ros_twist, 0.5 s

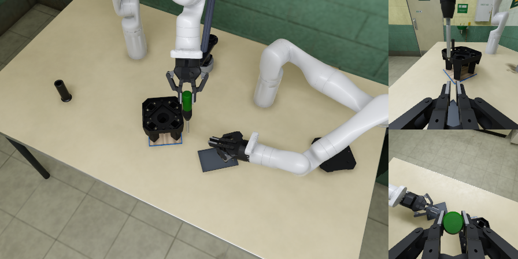R 442 138 1130, 49 21 -84, 38 -92 -1, 31. L 432 247 897, 1 -97 -24, -100 -1 1, 10. Camera 1017 433 1987, -47 -22 -85, -43 90 1

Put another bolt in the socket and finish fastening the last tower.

right_twist: {linear: {x: -0.025, y: -0.127, z: -0.014}, angular: {x: -0.02, y: 0.01, z: -0.31}}
right_gripper: {position: 0.000}
left_twist: {linear: {x: -0.093, y: 0.214, z: 0.006}, angular: {x: 0.66, y: 0.26, z: 0.12}}
left_gripper: {position: 0.018}
